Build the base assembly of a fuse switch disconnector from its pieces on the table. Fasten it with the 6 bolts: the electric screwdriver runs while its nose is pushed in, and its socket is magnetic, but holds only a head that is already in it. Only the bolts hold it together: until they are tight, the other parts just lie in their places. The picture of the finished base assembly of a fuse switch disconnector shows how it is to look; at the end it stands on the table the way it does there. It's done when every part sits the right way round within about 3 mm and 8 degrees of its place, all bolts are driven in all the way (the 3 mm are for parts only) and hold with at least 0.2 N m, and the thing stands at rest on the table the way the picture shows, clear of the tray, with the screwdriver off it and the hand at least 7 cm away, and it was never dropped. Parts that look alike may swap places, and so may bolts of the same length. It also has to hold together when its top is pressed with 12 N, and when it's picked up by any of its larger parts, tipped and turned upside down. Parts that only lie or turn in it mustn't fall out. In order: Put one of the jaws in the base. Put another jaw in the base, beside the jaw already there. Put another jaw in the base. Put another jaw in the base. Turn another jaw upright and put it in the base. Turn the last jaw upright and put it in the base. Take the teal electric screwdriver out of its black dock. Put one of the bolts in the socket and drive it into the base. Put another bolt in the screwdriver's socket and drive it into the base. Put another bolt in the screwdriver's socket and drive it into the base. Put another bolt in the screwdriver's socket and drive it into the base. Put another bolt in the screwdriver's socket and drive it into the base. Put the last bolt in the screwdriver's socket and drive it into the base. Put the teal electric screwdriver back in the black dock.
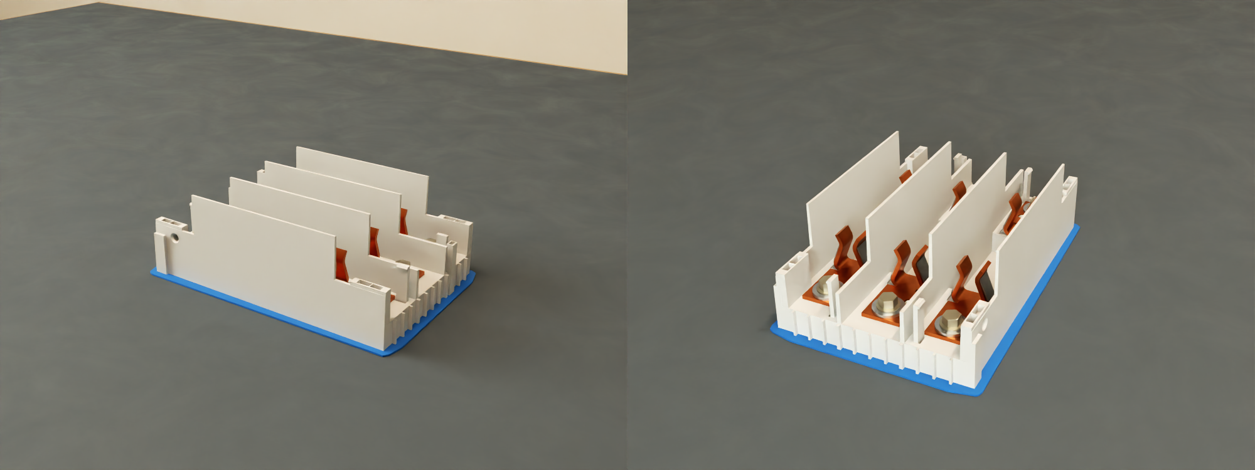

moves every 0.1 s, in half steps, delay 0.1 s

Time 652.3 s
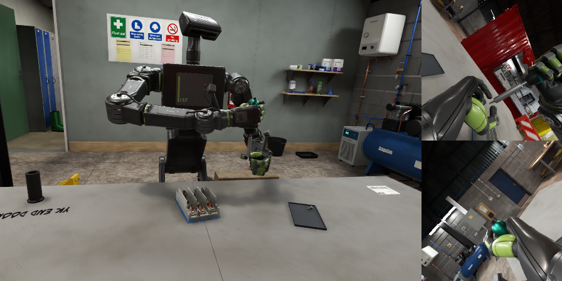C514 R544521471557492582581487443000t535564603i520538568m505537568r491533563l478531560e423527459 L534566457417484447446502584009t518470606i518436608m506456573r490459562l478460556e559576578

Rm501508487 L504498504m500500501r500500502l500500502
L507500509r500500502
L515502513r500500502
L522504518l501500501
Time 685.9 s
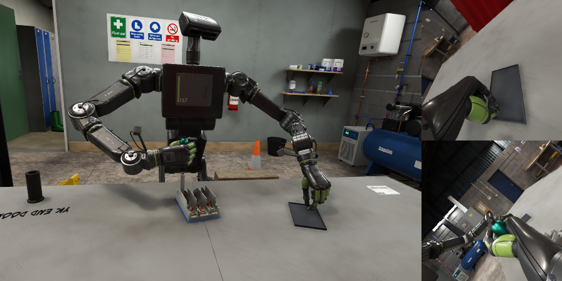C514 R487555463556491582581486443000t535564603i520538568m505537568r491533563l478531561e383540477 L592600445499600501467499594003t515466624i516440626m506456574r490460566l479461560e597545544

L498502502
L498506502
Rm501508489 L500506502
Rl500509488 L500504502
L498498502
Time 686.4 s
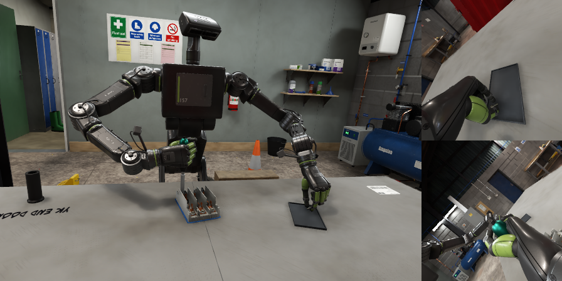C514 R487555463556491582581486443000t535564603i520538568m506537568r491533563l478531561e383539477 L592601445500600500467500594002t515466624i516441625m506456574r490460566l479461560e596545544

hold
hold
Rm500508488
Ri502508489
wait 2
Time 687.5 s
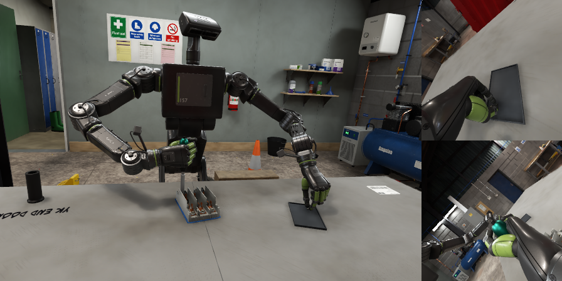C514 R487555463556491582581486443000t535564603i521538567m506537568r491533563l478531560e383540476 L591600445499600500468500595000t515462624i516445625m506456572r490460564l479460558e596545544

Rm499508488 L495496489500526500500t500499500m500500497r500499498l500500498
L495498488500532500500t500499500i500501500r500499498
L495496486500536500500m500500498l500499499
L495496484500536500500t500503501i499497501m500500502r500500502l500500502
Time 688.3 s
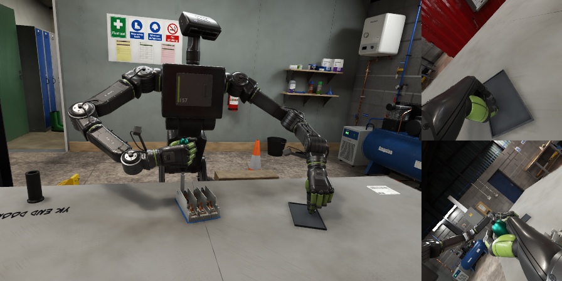C514 R487555463556491582581486443000t535564603i520538567m505537568r491533563l478531561e383540477 L590600438499600500514500599000t515463624i516443625m506456571r490459563l478460558e597542538

Rr498511491 L495498486500536500500m500500502r500500502
L493498485500536500500m500500502l501501501
L495498484500534500500
L495498484498536500500
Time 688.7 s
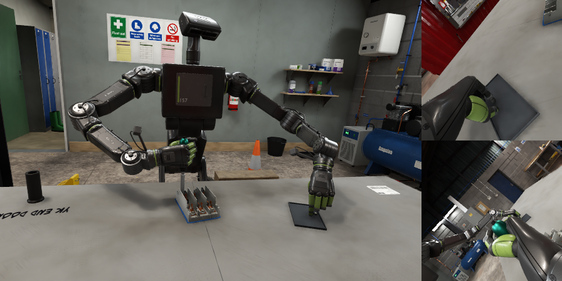C514 R487555463556491582581486443000t535564603i520538567m505537568r490533563l478531561e383540477 L589600434499600501543500590000t515464624i516443625m506456574r490459566l479461560e593542529

L495498484498536500500
L495498486500534498500
L497498490500526498500
L497498494500518500500t500503500i500496500
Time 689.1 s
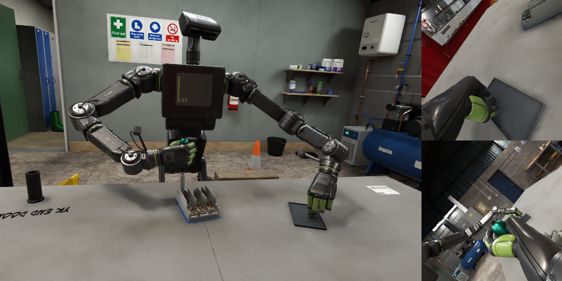C514 R487555463556491582581486443000t535564603i520538567m505537568r490533563l478531561e383540477 L588600431499600501562500579000t515464624i516443625m506456574r490459566l479461560e589542522

L498498498500510500500t499504500
Rm501508487r499511490 L498498500t499504500
Rl499509488 Lt500503500
L498496502t500502500
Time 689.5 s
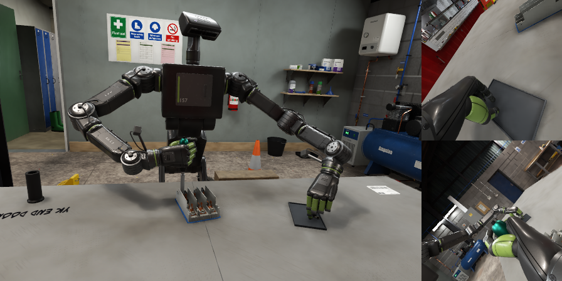C514 R487555463556491582581486443000t535564603i520538567m506537568r491533563l478531561e383539477 L588600430499600501567500575005t515467624i516439625m506456574r490459566l479461560e587541518

L500488502
Rm500508488 L500476504t500499500
L500462504
L498454504
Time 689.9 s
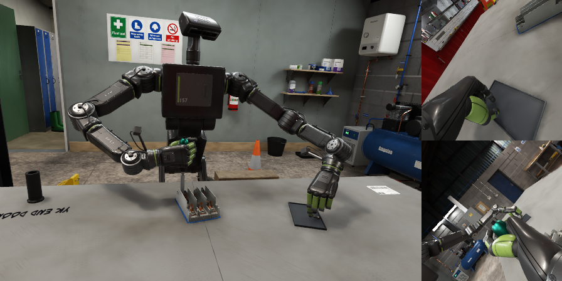C514 R487555463556491582581486443000t535564603i520538568m506536567r491533563l478531561e383539477 L588597430500600501567500575006t515468624i516439625m506456574r490459566l479461560e588540519

L498458502
Rl500509487 L498470500
L498484500
Rm499509489
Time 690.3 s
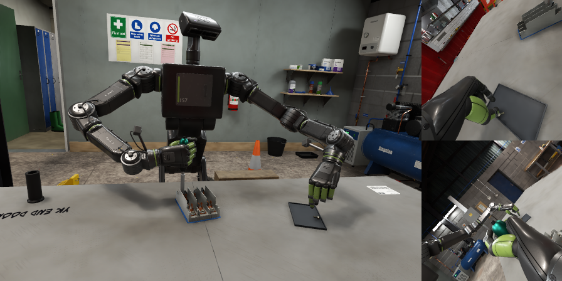C514 R487555463556491582581486443000t535564603i520538568m506536567r491533563l478531561e383539477 L588590430500600501567500575005t515467624i516439625m506456574r490459566l479461560e590538520

hold
hold
hold
Rm500509490
Rl501509487
hold
hold
hold
hold
hold
hold
Rm500508488
hold
hold
hold
hold
Rl500509488
hold
Ri501509489
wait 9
Rr499511491
Rl499508488
Rm500508487
hold
hold
hold
Rl500509488
Rm500509489
Rl501509487
Lt500502501i499497501
Lt500512502i499485502
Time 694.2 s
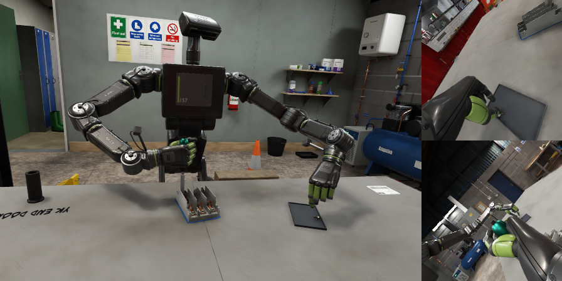C514 R487555463556491582581486443000t535564603i520538567m506536567r491533563l478531560e383539477 L588590430499600501567500575005t515468625i516439626m506456574r490459566l479461560e590538520

Lt500527502i499469501
Rm500509490 Lt500538499i499462498
Lt500533496i500470496
hold
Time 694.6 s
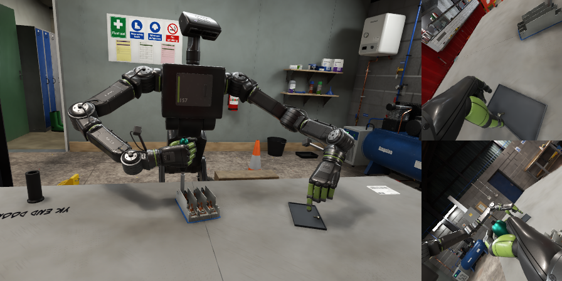C514 R487555463556491582581486443000t535564603i520538567m506536567r491533563l478531561e383539477 L588590430499600501567500575061t515504625i514399625m506456574r490459566l479461560e590538520

Lt500508498
Rr498510490
hold
hold
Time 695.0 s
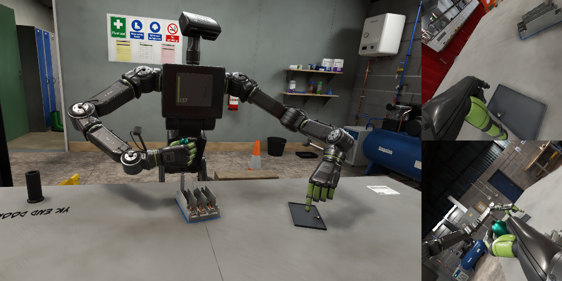C514 R487555463556491582581486443000t535564603i520538567m506537568r490533563l478531560e383539477 L588590430499600501567500575072t515512623i515395624m506456574r490459566l479461560e590538520

Lt500492501i500504501
L500498502500494500500t500484501i500511502
L502502500500488500500t500485499i500512501
L506504501498478500500t500488494i500508499
L510506501498470500500t500489487e512500521
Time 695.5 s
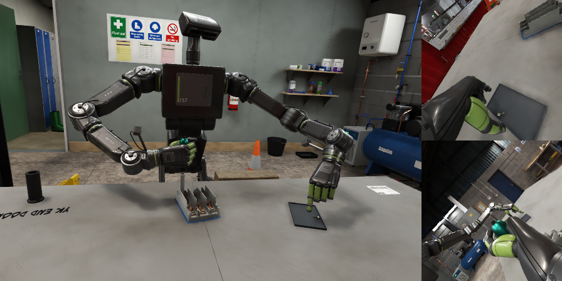C514 R487555463556491582581486443000t535564603i520538567m506537568r490533563l478531560e383539477 L588590430499600501563500577052t515498624i515406627m506456574r490459566l479461560e590538520

Ri501509490 L514508499500462500500t501490485i500507489
Rr499511491 L514510497500456500500t501489488i501512482
L512512499500458500500t502488494i501511484
Rm499509490 L510508499498464500500i501509491
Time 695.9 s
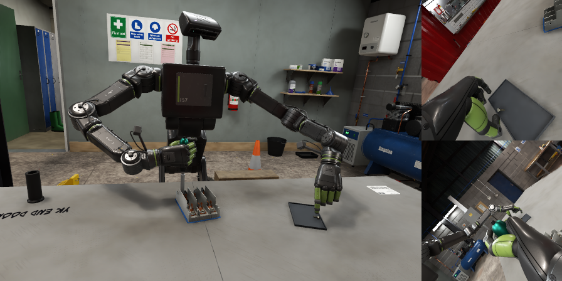C514 R487555463556491582581486443000t535564603i520538568m506537568r490533563l478531560e383539477 L591593429499600501540500592032t516484609i515418616m506456574r490459566l479461560e593538525

L508506499498472500500t501495499i502510498
L506502501500482498500t500499500i501505500
Rm500508489l500509488 L500500502500490500500t500501499i501505500
Lt500501500i500504500
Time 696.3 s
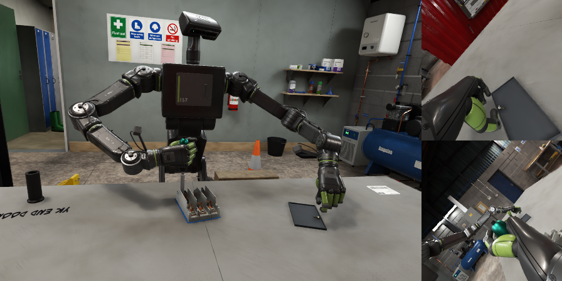C514 R487555463556491582581486443000t535564603i520538568m505537568r491533563l478531560e383539477 L593595429499600500519500598018t517476607i517430608m506456574r490459566l479461560e594539528

Lt500498500
Lt500496500i500502500
Lt500496499i501504499m500500499l500500499
Rm500508488 Lt501491497i502510496m500500497r500500497l500500498
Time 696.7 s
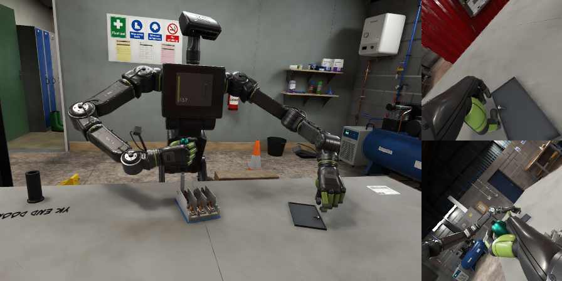C514 R487555463556491582581486443000t535564603i520538568m505537568r491533563l478531561e383539477 L593595429498600500518500598015t517475607i517434608m506456574r490459566l479461560e594539528

Lt501488495i502513494l501500497
Lt500501501i499496501m500500501r500500501l500500501
Li498491504r500500502
Lt499508503l500500502
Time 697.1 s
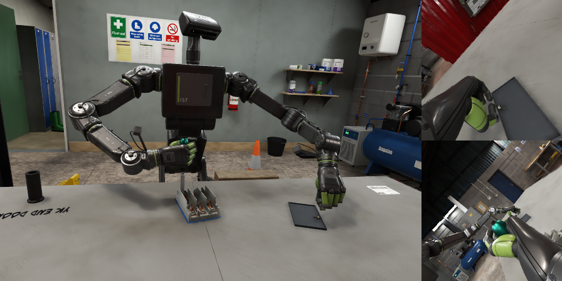C514 R487555463556491582581486443000t535564603i520538568m505537568r491533563l478531561e383539477 L593595429499600500518500598000t518465603i519443604m507456572r490460564l479461558e594539528

Lr500500501
hold
Rr499511490
hold
Ri501508489
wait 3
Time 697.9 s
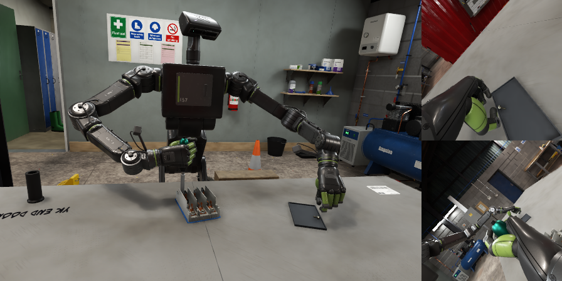C514 R487555463556491582581486443000t535564603i520538567m505537568r491533563l478531561e383539477 L593595429499600500518500598013t517473606i517433608m507456574r490460566l479461560e594539528

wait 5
Rl499508487
hold
hold
hold
Rl500509488
hold
hold
Rl501509488
Ri500509490
hold
hold
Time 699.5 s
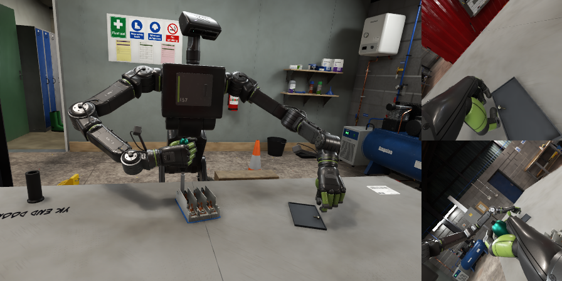C514 R487555463556491582581486443000t535564603i520538567m505537568r491533563l478531560e383539477 L593595429499600500518500598013t517473606i517433608m507456574r490460566l479461560e594539528

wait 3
Rm500508488
hold
hold
Ri501509490 L500498502500498498500i500501500
L500498502500492498500t501497499i501504498m500500499r500500499l500500499
L498498502500484500500t501493498i501507497m500500497r500500497l500500498
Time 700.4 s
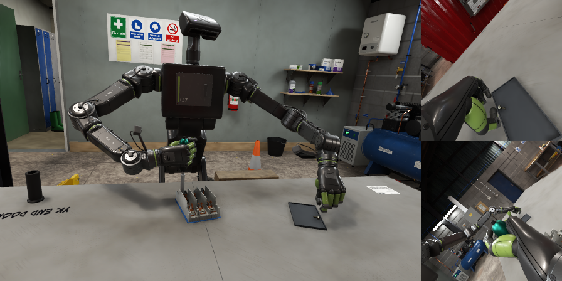C514 R487555463556491582581486443000t535564603i520538568m506536567r491533563l478531561e383539477 L593595429499600500515500599012t517472606i517435608m507456574r490460566l479461560e594539528

L498498504500470500500t501490497i502509496l501500497
L498498504500456500500t500501501i500498501m500500502r500500501l500500501
Ri501508489 L498496504500448500500m500500502
L497496506500444500500l500500502
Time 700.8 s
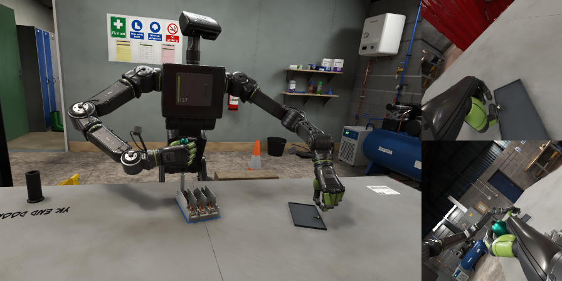C514 R487555463556491582581486443000t535564603i520538568m506536567r491533563l478531561e383539477 L593595429499600500491500600005t518467605i519439606m507456573r490460565l479461558e594540530

L498496504500440500500i499498501m500500501
Rm500509490 L496496502500440500500
Rl500508487 L496498504500440500500
L496498504500440500500e477512470
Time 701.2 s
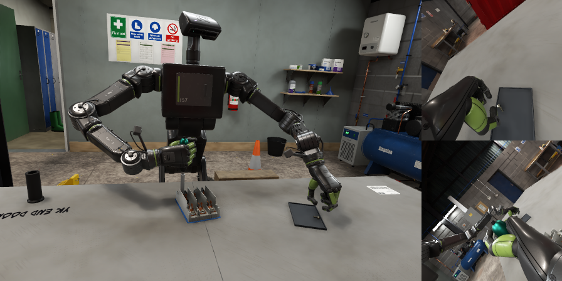C514 R487555463556491582581486443000t535564603i520538568m506536567r491533563l478531561e383539477 L593595430499600500449500586010t518471606i518435608m507456574r490460566l479461560e592543529

L496498504500440500500
L498498504500440498500
L498498504500440500500
L496496504500442500500
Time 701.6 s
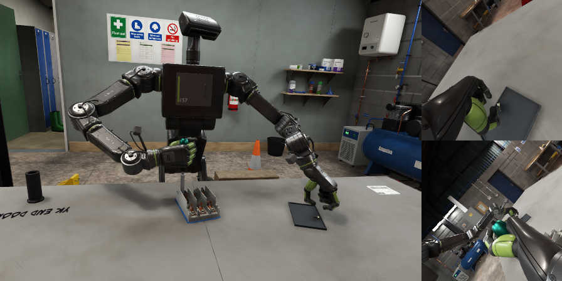C514 R487555463556491582581486443000t535564603i520538568m506536567r491533563l478531560e383539477 L593595431499600499417500555010t518471606i518435608m507456574r490460566l479461560e586546522

L496498504502442500500
Rm500509490 L498498504502440500500
Rr498511491 L498498504500440498500
L496498504500442498500
